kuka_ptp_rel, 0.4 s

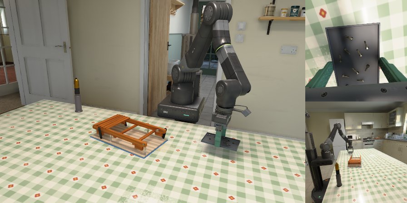R joints -40 47 89 0 44 139, 481 269 64, -1 0 -100, 99 -16 -1, 96. Torso joints 432. Base. Camera 1383 274 504, -90 -32 -31, -34 94 3

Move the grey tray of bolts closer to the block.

PTP_REL {A1 1.49, A2 0.73, A3 3.48, A4 -0.07, A5 -4.40, A6 14.46}
GRIP(85.9)
